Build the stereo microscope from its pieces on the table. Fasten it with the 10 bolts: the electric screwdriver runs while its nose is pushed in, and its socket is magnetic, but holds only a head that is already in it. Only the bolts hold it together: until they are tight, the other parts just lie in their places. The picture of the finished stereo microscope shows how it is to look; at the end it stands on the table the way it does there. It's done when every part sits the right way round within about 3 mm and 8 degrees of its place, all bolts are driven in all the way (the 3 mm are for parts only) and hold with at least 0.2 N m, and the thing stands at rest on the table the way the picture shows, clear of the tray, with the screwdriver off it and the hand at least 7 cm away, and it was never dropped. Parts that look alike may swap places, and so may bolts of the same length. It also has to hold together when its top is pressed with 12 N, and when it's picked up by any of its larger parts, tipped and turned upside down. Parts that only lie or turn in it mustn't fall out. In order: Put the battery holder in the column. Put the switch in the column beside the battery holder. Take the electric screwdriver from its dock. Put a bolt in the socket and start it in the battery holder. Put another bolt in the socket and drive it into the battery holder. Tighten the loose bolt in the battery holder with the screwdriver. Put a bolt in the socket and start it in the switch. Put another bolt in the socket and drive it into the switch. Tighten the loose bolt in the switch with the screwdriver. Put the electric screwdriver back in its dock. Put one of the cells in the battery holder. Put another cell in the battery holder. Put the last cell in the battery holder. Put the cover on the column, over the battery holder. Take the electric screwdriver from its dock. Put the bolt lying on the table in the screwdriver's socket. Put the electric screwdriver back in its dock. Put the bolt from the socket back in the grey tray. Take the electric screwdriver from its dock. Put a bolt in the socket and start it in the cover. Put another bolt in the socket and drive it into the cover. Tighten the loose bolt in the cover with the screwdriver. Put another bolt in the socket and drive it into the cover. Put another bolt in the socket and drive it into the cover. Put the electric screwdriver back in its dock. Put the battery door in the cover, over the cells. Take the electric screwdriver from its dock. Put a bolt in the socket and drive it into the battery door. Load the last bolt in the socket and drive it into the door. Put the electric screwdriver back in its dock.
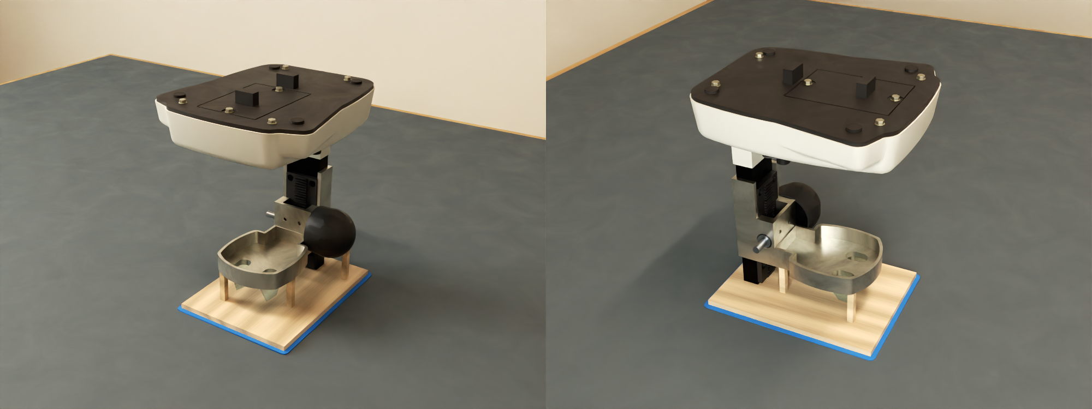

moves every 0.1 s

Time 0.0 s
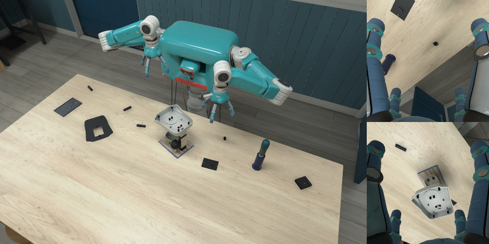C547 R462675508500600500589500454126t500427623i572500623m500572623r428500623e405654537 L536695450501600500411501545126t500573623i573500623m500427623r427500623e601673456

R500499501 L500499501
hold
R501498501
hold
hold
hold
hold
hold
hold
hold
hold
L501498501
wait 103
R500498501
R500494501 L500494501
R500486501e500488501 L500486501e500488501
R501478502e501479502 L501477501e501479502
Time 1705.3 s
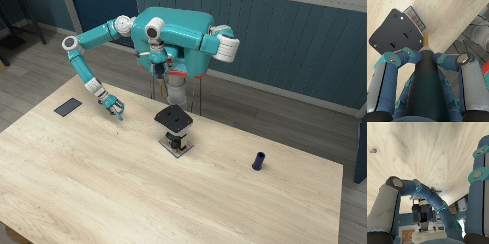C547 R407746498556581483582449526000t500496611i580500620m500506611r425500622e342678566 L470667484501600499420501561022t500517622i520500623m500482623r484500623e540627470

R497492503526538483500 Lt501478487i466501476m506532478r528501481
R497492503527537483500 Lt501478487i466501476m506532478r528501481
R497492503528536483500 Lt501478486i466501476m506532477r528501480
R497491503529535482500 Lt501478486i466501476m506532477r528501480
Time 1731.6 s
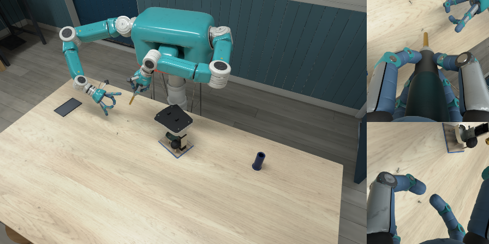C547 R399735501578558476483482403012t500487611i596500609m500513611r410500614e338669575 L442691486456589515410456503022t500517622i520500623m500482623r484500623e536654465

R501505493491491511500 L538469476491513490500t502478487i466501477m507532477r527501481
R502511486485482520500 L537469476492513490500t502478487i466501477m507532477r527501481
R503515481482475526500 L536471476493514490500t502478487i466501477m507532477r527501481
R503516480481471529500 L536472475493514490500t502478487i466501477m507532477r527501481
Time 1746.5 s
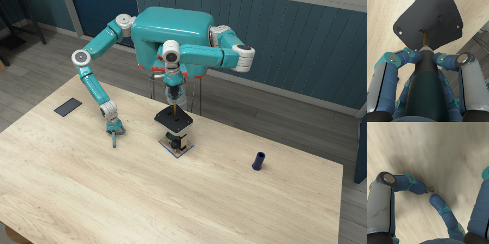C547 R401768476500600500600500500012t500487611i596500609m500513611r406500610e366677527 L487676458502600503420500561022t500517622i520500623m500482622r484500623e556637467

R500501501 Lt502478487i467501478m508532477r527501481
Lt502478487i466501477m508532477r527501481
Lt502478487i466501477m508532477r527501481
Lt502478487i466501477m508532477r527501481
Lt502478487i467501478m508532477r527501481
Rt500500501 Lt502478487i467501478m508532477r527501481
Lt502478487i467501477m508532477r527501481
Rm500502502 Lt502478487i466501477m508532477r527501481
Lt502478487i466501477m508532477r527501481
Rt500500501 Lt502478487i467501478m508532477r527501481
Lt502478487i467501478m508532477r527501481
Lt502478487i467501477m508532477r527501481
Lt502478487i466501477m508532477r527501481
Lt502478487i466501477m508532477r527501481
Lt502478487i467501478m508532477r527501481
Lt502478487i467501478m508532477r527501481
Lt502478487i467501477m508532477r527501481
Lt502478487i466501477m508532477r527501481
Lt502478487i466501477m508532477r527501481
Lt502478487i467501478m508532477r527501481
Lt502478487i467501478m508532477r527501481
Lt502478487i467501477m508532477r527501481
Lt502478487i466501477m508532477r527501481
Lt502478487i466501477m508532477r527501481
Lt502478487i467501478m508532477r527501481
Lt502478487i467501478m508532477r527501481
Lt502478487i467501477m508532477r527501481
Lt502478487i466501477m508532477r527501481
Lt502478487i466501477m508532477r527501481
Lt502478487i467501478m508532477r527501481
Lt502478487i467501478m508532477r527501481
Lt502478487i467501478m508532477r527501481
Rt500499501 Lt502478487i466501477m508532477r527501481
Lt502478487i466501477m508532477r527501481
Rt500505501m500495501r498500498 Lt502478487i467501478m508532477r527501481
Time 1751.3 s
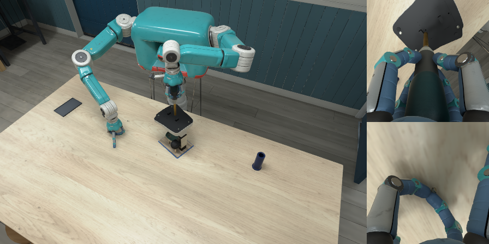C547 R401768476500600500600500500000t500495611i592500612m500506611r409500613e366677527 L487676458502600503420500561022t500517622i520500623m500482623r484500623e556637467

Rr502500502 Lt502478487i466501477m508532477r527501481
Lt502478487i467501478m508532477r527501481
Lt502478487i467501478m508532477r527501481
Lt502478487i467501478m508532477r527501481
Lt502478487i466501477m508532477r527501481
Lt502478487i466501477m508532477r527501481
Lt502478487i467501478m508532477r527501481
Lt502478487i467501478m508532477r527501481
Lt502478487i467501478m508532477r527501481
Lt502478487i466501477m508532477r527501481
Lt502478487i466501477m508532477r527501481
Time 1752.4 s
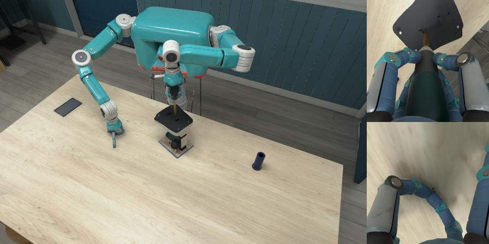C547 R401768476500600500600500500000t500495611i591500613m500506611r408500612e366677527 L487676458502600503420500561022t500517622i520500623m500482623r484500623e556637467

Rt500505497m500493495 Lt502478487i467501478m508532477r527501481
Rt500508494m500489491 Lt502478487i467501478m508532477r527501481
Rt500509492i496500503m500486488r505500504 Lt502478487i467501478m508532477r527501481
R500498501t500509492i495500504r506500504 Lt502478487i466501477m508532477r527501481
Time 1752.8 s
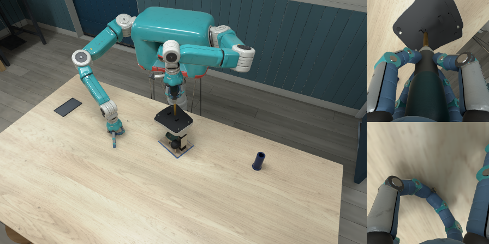C547 R401768476500600500600500500000t500495611i591500613m500506611r408500613e366677527 L487676458502600503420500561022t500517622i520500623m500482623r484500623e556637467

R500495501i494500504r506500505 Lt502478487i466501477m508532477r527501481
R500491501i495500504 Lt502478487i467501478m508532477r527501481
R500488501r506500504 Lt502478487i467501478m508532477r527501481
R501487500i496500502 Lt502478487i467501478m508532477r527501481
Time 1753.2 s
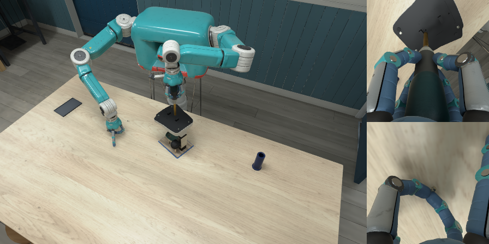C547 R401765476500600500600500500000t500495611i586500617m500506611r415500617e365675528 L487676458502600503420500561022t500517622i520500623m500482623r484500623e556637467

R501490501i498500501 Lt502478487i466501477m508532477r527501481
Ri498500501r503500502 Lt502478487i466501477m508532477r527501481
Ri497500502 Lt502478487i467501478m508532477r527501481
Ri496500502 Lt502478487i467501478m508532477r527501481
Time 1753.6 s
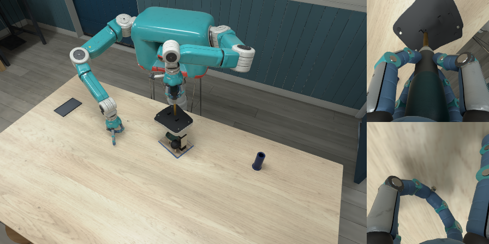C547 R401763476500600500600500500000t500495611i582500619m500506611r418500619e364674528 L487676458502600503420500561022t500517622i520500623m500482623r484500623e556637467

Lt502478487i467501478m508532477r527501481
Rr499500500 Lt502478487i466501477m508532477r527501481
Ri498500501 Lt502478487i466501477m508532477r527501481
Ri497500501r498500499 Lt502478487i467501478m508532477r527501481
Rr498500499 Lt502478487i467501478m508532477r527501481
Lt502478487i467501478m508532477r527501481
Rt500509493i499500501 Lt502478487i467501477m508532477r527501481
Lt502478487i466501477m508532477r527501481
Lt502478487i467501478m508532477r527501481
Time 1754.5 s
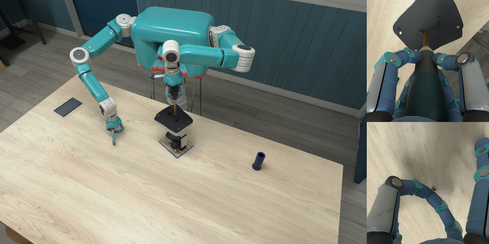C547 R401763476500600500600500500000t500496611i576500622m500506611r416500619e364674528 L487676458502600503420500561022t500517622i520500623m500482623r484500623e556637467

Ri499500500 Lt502478487i467501478m508532477r527501481
R500494502500502499500i500500499 Lt502478487i467501478m508532477r527501481
R500488504499506497500 Lt502478487i467501478m508532477r527501481
R500483509498516491500i500500499 Lt502478487i467501478m508532477r527501481
R501481516498527484500 Lt502478487i467501478m508532477r527501481
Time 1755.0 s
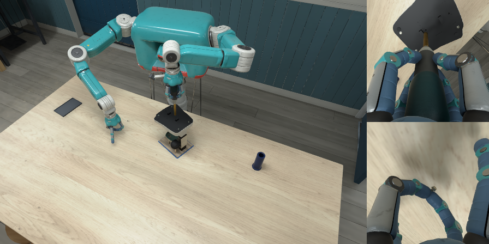C547 R401759478506600498599494489000t500496611i575500621m500506611r416500618e360672531 L487676458502600503420499561022t500517622i520500623m500482623r484500623e556637467

R501481521500535479500i500500501m500485488 Lt502478487i467501478m508532477r527501481
R501480521502538476500 Lt502478487i467501478m508532477r527501481
R501481520505537475500 Lt502478487i467501478m508532477r527501481
R501482520508536474500i499500500 Lt502478487i467501478m508532477r527501481
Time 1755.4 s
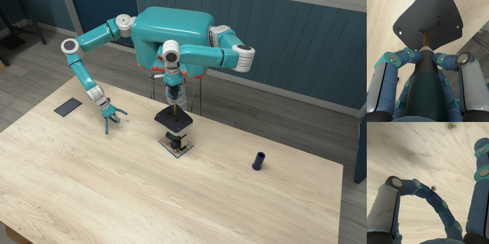C547 R402751486536593490572465440000t500496611i576500622m500506611r416500618e348672548 L487676458502600503420499561022t500517622i520500623m500482623r484500623e556637467

R501482521511535473500 Lt502478487i467501478m508532477r527501481
R500481522513533472500 Lt502478487i467501478m508532477r527501481
R500480522516531471500 L501497501t502478487i467501478m508532477r527501481
R501481521518529471500 Lt502478487i467501478m508532477r527501481
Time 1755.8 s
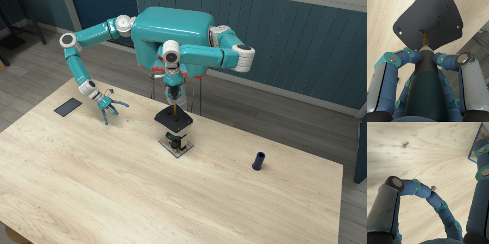C547 R403743495564575481516463408000t500496611i575500622m500506611r416500618e341673565 L487676458502600503420499561022t500517622i520500623m500482623r484500623e556637467

R502484517517523474500e494502526 Lt502478487i467501478m508532477r527501481
R502488513514516480500e496498516 Lt502478487i467501478m508532477r527501481e500496501
R501492507508509488500 Lt502478487i466501478m508532477r527501481
Lt502478487i466501478m508532477r527501481
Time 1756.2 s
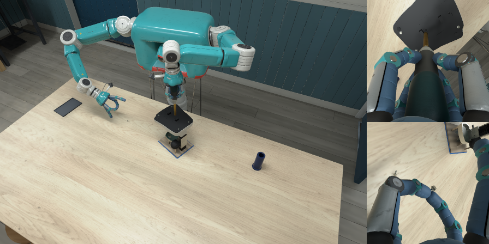C547 R404738500578558476482483403000t500496611i575500622m500506611r416500618e339672573 L487676458502600503420500560022t500517622i520500623m500482623r484500623e557636467

Lt502478487i467501478m508532477r527501481
R501498501 Lt502478487i467501478m508532477r527501481
Lt502478487i467501478m508532477r527501481
Lt502478487i467501478m508532477r527501481
Rt500509492m500485487 L500497502t502478487i467501478m508532477r527501481
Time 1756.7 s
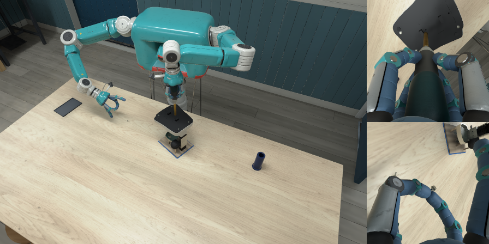C547 R404738500578557476482483403000t500496611i575500622m500506611r416500618e339673573 L487676458502600503420500561022t500517622i520500623m500482623r484500623e557636467

Rt500513488m500480480 L493495507500500502500t502478487i467501478m508532477r527501481
Rt500514487m500479479 L483492514502500506500t502478487i467501478m508532477r527501481
L472491522503500510500t502478487i467501478m508532477r527501481
L463493528504500513500t502478487i467501478m508532477r527501481
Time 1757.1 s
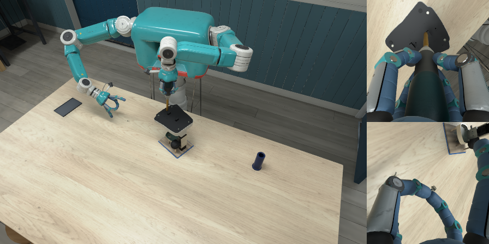C547 R404738500578558476482483403000t500496611i575500622m500506611r416500618e339673573 L478674465491599506421489560022t500517622i520500623m500482623r484500623e554637467

L457498530505500515500t502478487i467501478m508532477r527501481
L454504529505500515500t502478487i467501478m508532477r527501481
L455510528505500515500t502478487i467501477m508532477r527501481
L457514529504500515500t502478487i467501477m508532477r527501481
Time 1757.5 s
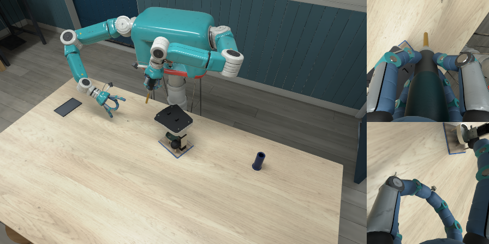C547 R404738500578558476482483403000t500496611i575500622m500506611r416500618e339673573 L460677476472595512425470559022t500517622i520500623m500482623r484500623e545642466

L459517530504500515500t502478487i467501477m508532477r527501481
L459519530505500515500t502478487i467501478m508532477r527501481
L461522527504500514500t502478487i467501478m508532477r527501481
L464525522503500511500t502478487i467501477m508532477r527501481
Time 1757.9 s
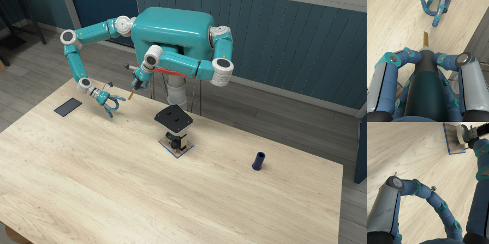C547 R404738500578558476482483403000t500496611i575500622m500506611r416500618e339673573 L439687489451585519434450556022t500517622i520500623m500482623r484500623e537653465

L469529517502500507500t502478487i467501477m508532477r527501481
L473532513501500504500t502478487i467501477m508532477r527501481
L478531510t502478487i467501477m508532477r527501481
L481527508t502478487i467501477m508532477r527501481
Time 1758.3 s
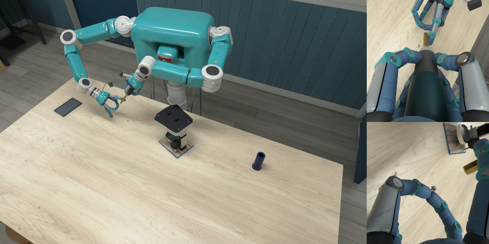C547 R404738500578558476482483403000t500496611i575500622m500506611r416500618e339673573 L428701494447582520437446555022t500517622i520500623m500482623r485500623e528662467

L486519506t502478487i467501477m508532477r527501481
L492510504t502478487i467501477m508532477r527501481
L497503502t502478487i467501477m508532477r527501481
R500498501 Lt502478487i467501477m508532477r527501481
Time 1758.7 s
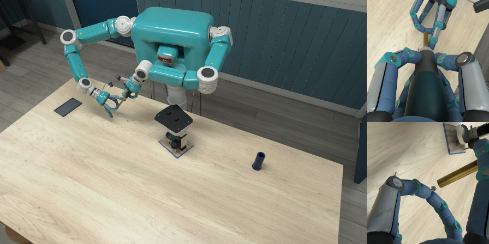C547 R404738500578558476482483403000t500496611i575500622m500506611r416500618e339673573 L424706495447582520437446556022t500517622i520500623m500482623r485500623e523666469

Lt502478487i467501477m508532477r527501481
Lt502478487i467501477m508532477r527501481
Lt502478487i467501477m508532477r527501481
Lt502478487i467501477m508532477r527501481
Lt502478487i467501477m508532477r527501481
Lt502478487i467501477m508532477r527501481
Lt502478487i467501477m508532477r527501481
Lt502478487i467501477m508532477r527501481
Lt502478487i467501477m508532477r527501481
Lt502478487i467501477m508532477r527501481
Lt502478487i467501477m508532477r527501481
Lt502478487i467501477m508532477r527501481
Lt502478487i467501477m508532477r527501481
Lt502478487i467501477m508532477r527501481
Lt502478487i467501477m508532477r527501481
Lt502478487i467501477m508532477r527501481
Lt502478487i467501477m508532477r527501481
Lt502478487i467501477m508532477r527501481
Rt500513488 Lt502478487i467501477m508532477r527501481
Lt502478487i467501477m508532477r527501481
Lt502478487i467501477m508532477r527501481
Lt502478487i467501477m508532477r527501481
Lt502478487i467501477m508532477r527501481
Lt502478487i467501477m508532477r527501481
Lt502478487i467501477m508532477r527501481
Lt502478487i467501477m508532477r527501481
Lt502478487i467501477m508532477r527501481
Lt502478487i467501477m508532477r527501481
Lt502478487i467501477m508532477r527501481
Lt502478487i467501477m508532477r527501481
Lt502478487i467501477m508532477r527501481
Lt502478487i467501477m508532477r527501481
Lt502478487i467501477m508532477r527501481
Lt502478487i467501477m508532477r527501481
Lt502478487i467501477m508532477r527501481
L500498500t502478487i467501477m508532477r527501481
L499499499t502478487i467501477m508532477r527501481
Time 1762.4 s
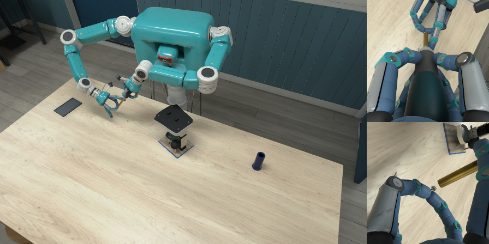C547 R404738500578557476482483403000t500496611i575500622m500506611r416500618e339673573 L424706495447582520437446556022t500517622i520500623m500482623r484500623e523666469

L499500499t502478487i467501477m508532477r527501481
L499501500t502478487i466501477m508532477r527501481
L499500501t502478487i466501477m508532477r527501481
Lt502478487i467501477m508532477r527501481
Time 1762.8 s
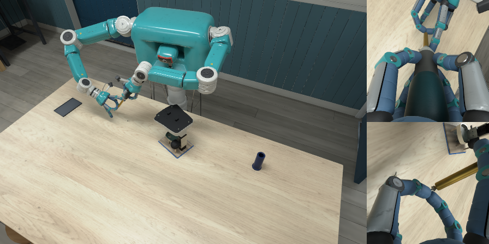C547 R404738500578558476482483403000t500496611i575500622m500506611r416500618e339673573 L423707495447582520437446555022t500517622i520500623m500482623r484500623e523667469

Lt502478487i467501478m508532477r527501481
Lt502478487i467501477m508532477r527501481
Lt502478487i467501477m508532477r527501481
Lt502478487i467501477m508532477r527501481
Lt502478487i467501477m508532477r527501481
Lt502478487i467501477m508532477r527501481
Lt502478487i467501477m508532477r527501481
Lt502478487i467501477m508532477r527501481
Lt502478487i467501477m508532477r527501481
Lt502478487i467501477m508532477r527501481
Lt502478487i467501477m508532477r527501481
L500498501t502478487i467501477m508532477r527501481
Lt502478487i467501477m508532477r527501481
L500498501t502478487i467501477m508532477r527501481
Rm500479478 L500499501t502478487i467501477m508532477r527501481
Lt502478487i467501477m508532477r527501481
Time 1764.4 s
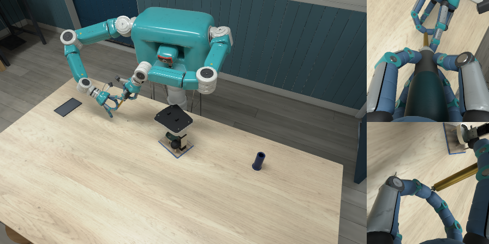C547 R404738500578557476482483403000t500496611i575500622m500506611r416500618e339673573 L423707495447582520437446556022t500517622i520500623m500482623r484500623e523667469

L500498501t502478487i467501477m508532477r527501481
L500498502t502478487i467501477m508532477r527501481
L500498503t502478487i467501477m508532477r527501481
Lt502478487i467501477m508532477r527501481
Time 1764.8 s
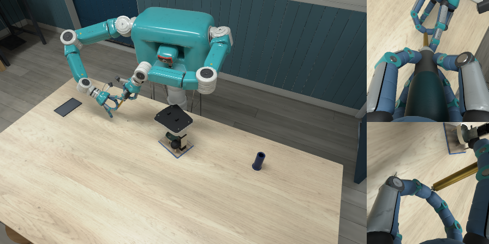C547 R404738500578558476482483403000t500496611i575500622m500506611r416500618e339673573 L423708495447582520437446555022t500517622i520500623m500482622r485500623e522667469

Lt502478487i467501478m508532477r527501481
Lt502478487i467501478m508532477r527501481
Lt502478487i467501478m508532477r527501481
Lt502478487i467501478m508532477r527501481
Lt502478487i467501478m508532477r527501481
Lt502478487i467501478m508532477r527501481
Lt502478487i467501478m508532477r527501481
Lt502478487i467501478m508532477r527501481
Lt502478487i467501478m508532477r527501481
Lt502478487i467501478m508532477r527501481
Lt502478487i467501478m508532477r527501481
Lt502478487i467501478m508532477r527501481
Lt502478487i467501478m508532477r527501481
Lt502478487i467501478m508532477r527501481
L500498501500500500500t502478487i467501478m508532477r527501481
Lt502478487i467501478m508532477r527501481
Lt502478487i467501477m508532477r527501481
Lt502478487i467501477m508532477r527501481
Lt502478487i467501477m508532477r527501481
Lt502478487i467501478m508532477r527501481
Lt502478487i467501478m508532477r527501481
Lt502478487i467501478m508532477r527501481
Lt502478487i467501477m508532477r527501481
Lt502478487i467501477m508532477r527501481
Lt502478487i467501478m508532477r527501481
Lt502478487i467501478m508532477r527501481
Lt502478487i467501478m508532477r527501481
Lt502478487i467501477m508532477r527501481
Lt502478487i467501477m508532477r527501481
Lt502478487i467501478m508532477r527501481
Lt502478487i467501478m508532477r527501481
Lt502478487i467501477m508532477r527501481
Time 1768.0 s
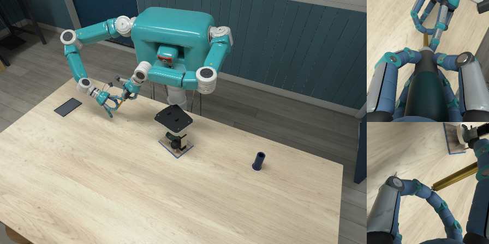C547 R404738500578557476482483403000t500496611i575500622m500506611r416500618e339673573 L423708495447583520437446556022t500517622i520500623m500482622r485500623e522667469

L501498502502497500500t502478487i467501477m508532477r527501481
L500498502506490498500t502478487i467501477m508532477r527501481
L500498502510484497500t502478487i467501478m508532477r527501481
L500498502511482497500t502478487i467501478m508532477r527501481
